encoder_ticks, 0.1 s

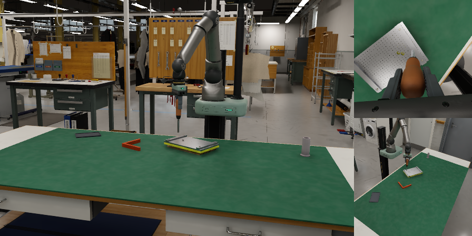R joints -5 24 -28 122 17 39 -157, 436 -136 216, -1 1 -100, -85 -53 0, 35. Torso joints 575. Base. Camera 2298 295 532, -95 -23 -20, -23 97 1
1996,2318,1734,3432,2246,2491,266,35,575,0,0,2048

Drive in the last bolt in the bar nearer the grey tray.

2022,2357,1745,3355,2256,2525,271,0,575,0,0,2048
